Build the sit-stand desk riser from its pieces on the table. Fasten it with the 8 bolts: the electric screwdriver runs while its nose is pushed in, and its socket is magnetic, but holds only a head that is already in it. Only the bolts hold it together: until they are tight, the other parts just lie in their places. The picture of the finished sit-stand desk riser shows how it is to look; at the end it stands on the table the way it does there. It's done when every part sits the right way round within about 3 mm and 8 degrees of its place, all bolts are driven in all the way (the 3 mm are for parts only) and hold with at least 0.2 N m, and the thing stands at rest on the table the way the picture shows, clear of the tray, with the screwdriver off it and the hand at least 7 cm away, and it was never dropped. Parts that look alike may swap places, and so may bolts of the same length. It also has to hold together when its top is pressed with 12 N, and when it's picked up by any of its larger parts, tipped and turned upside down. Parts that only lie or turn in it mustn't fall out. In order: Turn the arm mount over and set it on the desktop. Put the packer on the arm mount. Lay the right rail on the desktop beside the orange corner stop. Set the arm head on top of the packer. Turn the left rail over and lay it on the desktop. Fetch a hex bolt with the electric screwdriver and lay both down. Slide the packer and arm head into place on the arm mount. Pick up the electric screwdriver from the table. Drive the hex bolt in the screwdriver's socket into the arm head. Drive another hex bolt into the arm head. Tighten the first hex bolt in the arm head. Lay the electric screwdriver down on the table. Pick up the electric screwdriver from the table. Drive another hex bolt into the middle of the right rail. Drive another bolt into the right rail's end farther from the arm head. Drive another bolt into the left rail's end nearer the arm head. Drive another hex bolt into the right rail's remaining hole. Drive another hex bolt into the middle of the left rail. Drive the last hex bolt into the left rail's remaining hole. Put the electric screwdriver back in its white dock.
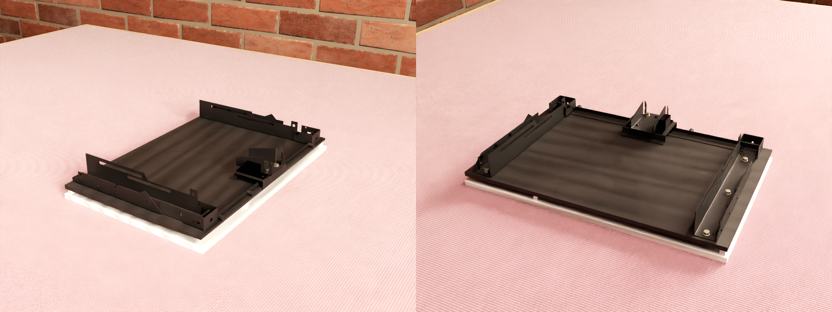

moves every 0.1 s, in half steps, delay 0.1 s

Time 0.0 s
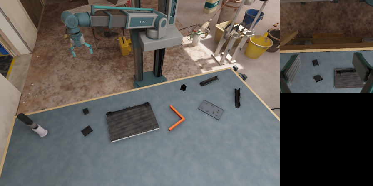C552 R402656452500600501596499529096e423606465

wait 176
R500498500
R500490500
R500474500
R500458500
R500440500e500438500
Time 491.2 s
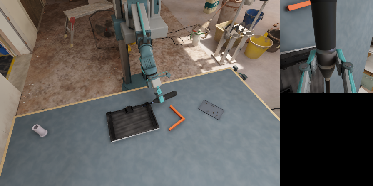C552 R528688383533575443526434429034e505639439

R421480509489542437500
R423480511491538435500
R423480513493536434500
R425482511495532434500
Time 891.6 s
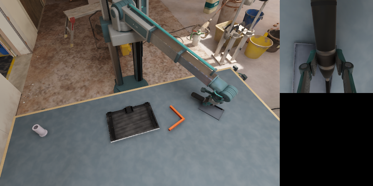C552 R606717397486591539545471585034e600659394

R505500503435478529500
R504500501436478531500
R501500504434478531500
R501500504436478531500
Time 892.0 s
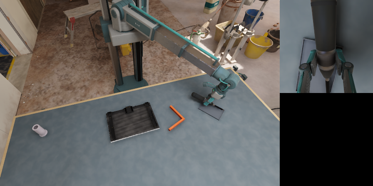C552 R606717396470595504538508592034e608657412

R501498504443482528500
R503498504457484524500
R497496505472490516500
R489494506489494508500
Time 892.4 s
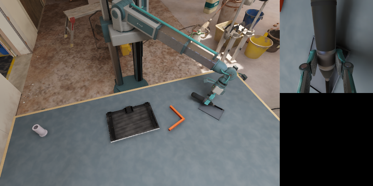C552 R606716397457586471525542587034e614662429

R485488506510502501500
R483482506530508496500
R486478504545514492500
R488480504553516491500
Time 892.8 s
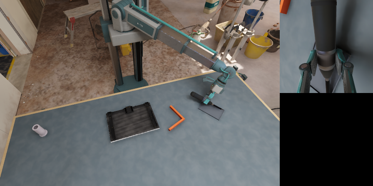C552 R604715397455585471524543587034e613662430

R492482501547514489500
R496484501535512493500
R498488500522506495500
hold
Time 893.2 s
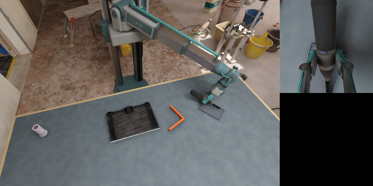C552 R603713398459591497532518593034e611656417

hold
hold
hold
R500498500
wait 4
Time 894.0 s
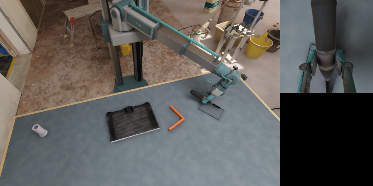C552 R603712398460592501533513593034e610656415

hold
hold
hold
hold
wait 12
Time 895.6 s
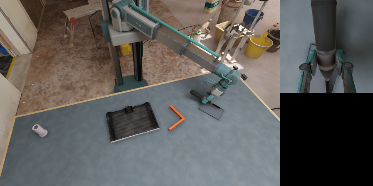C552 R603712398460592501533513593034e610656415

hold
hold
hold
hold
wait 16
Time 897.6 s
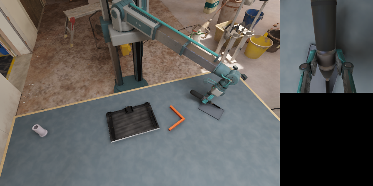C552 R603712398460592501533513593034e610656415

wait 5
R498494500
R494474503500502500500
R484452502498504498500
R463442495493514491500
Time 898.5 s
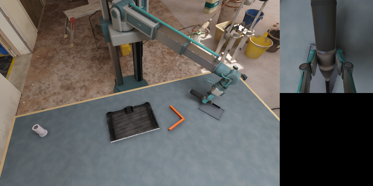C552 R602711398460592501534514593034e610655415

R439446482485528482500
R417462469480540472500
R401472459477550465500
R395478454476554461500
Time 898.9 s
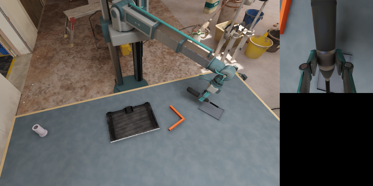C552 R591703395472596499552516584034e592645414

R390480451478558459500
R390482451482558458500
R393482454486560458500
R395480458488560457500
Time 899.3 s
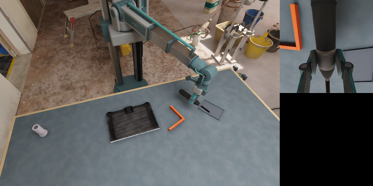C552 R576702389491599494576511565034e572642412

R395478460492560457500
R395476458496558454500
R395474458498558454500
R397476456502558453500
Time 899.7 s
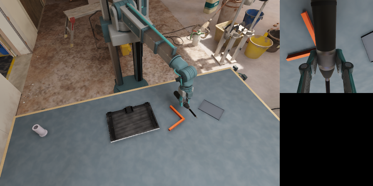C552 R561700384513599489593492537034e547639410

R399476456506556453500
R399480454509556450500
R396480452511554450500
R394480452515554449500
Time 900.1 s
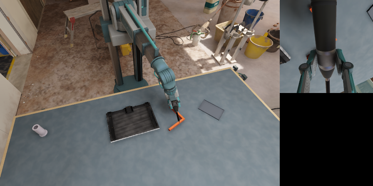C552 R546697377534593485594466506034e522639408

R392478450517552449500
R390476451521550449500
R388476451523548448500
R388476453527546448500
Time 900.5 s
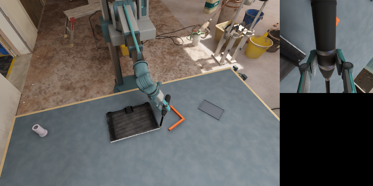C552 R531694370554582481579443477034e499641404

R393476454529544447500
R393478454531542447500
R394480452535540447500
R396480452537536446500
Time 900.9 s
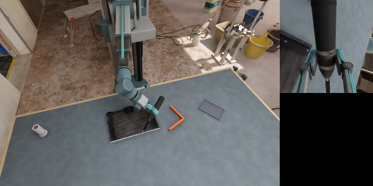C552 R513690362572565477547429448034e471646397

R398480452539534446500
R398480452541530446500
R396480452543528446500
R396478452545526445500
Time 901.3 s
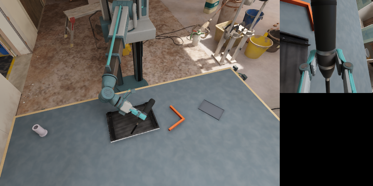C552 R500686355584549476519433429034e456651391

R395476454545522445500
R395476454547518445500
R395478454547516445500
R394480452549512445500
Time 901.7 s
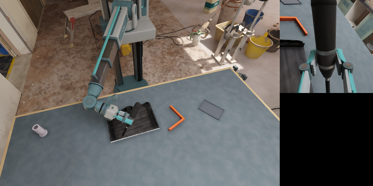C552 R484681347592529475492451413034e437658384

R395480454551508444500
R395480458549504447500
R402486463546502451500
R425504472535500463500
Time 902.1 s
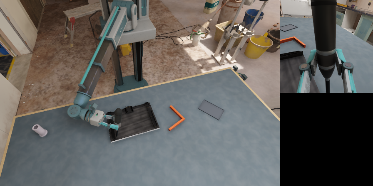C552 R467677340597507476478481404034e420667375

R451524481523500477500
R474536489512500486500
R489536495
hold
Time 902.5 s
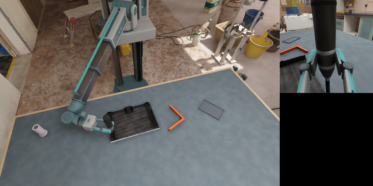C552 R459680336597497476476497403034e410675370

R500512502
R500504502
hold
hold
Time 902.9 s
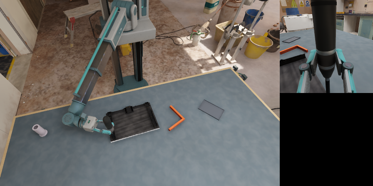C552 R459682336597497476476498403034e410678370

hold
R500498500
hold
hold
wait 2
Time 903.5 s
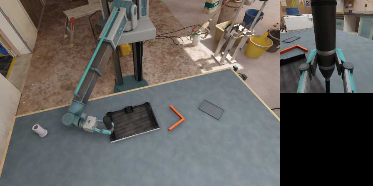C552 R459682336597497476476498403034e410678370

hold
hold
hold
hold
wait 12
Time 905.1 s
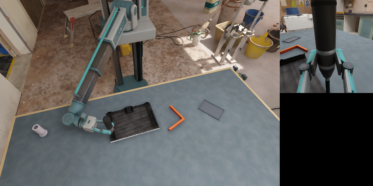C552 R459682336597497476476498403034e410678370

hold
hold
hold
hold
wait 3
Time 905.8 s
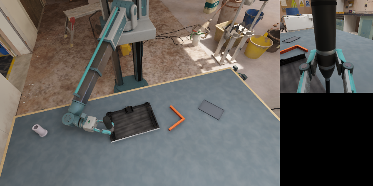C552 R459682336597497476476498403034e410678370

hold
hold
hold
hold
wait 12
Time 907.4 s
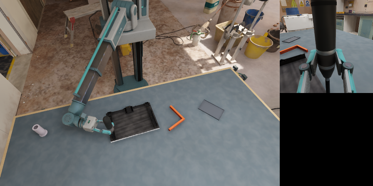C552 R459682336597497476476498403034e410678370

hold
R500500500
R500504500
R498508500
R498510502
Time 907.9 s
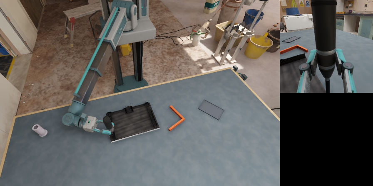C552 R459683336597497476476498403034e410679370

R496512503
R498508502
hold
hold
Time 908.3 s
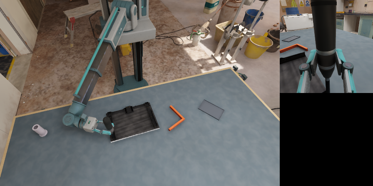C552 R458685336597497476476498403034e409680370

hold
hold
hold
hold
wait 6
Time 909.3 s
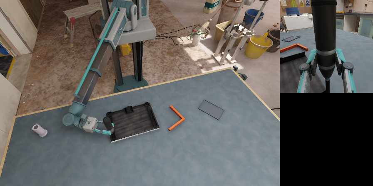C552 R458685336597497476476498403034e409681370

hold
hold
hold
hold
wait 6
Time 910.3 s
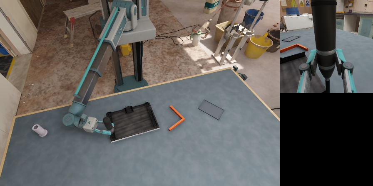C552 R458685336597497476476498403034e409681370

hold
hold
hold
hold
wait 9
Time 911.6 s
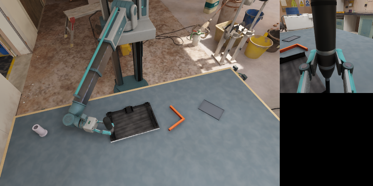C552 R458685336597497476476498403034e409681370

hold
hold
hold
hold
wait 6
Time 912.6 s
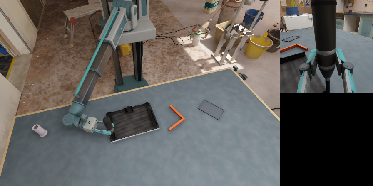C552 R458685336597497476476498403034e409681370

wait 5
R500500500
R498506500
R498510500
R498510500
hold
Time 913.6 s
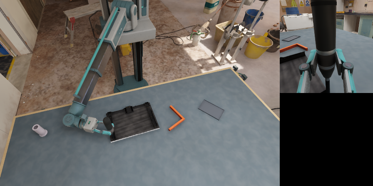C552 R458685336597497476476498403034e409681370

R500504500
hold
R500502500
hold
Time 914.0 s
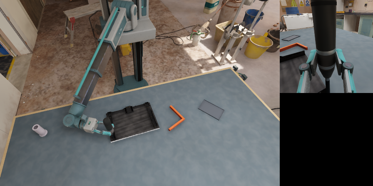C552 R458687336597497476476498403034e409682370

hold
R500500502
R501500504
hold
R498500502
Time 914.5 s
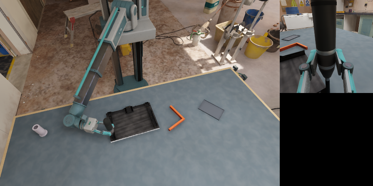C552 R458687336597497476476498403034e409683370

hold
R498500498
R500500498
R502500500
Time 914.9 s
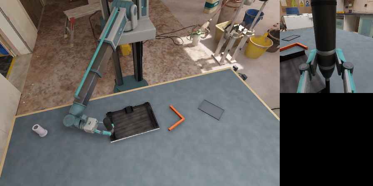C552 R458687336597496476476497403034e409683370

hold
R500500502
R498502502
hold
R498500500
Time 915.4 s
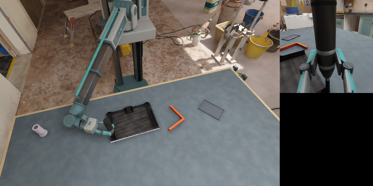C552 R458687336597497476476497403034e409683370

hold
hold
hold
hold
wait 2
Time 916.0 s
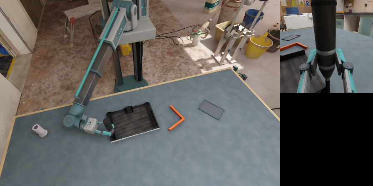C552 R458688336597496476476498403034e409684370

hold
hold
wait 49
R500500500
R500504500
